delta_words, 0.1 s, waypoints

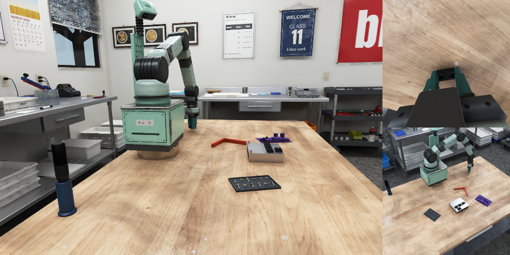R 0 345 1575, 0 100 0, 48 0 -88, 38. Camera 372, 0 22 98, 100 2 0

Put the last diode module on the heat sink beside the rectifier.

R right 38 up 20 near 50 close 10
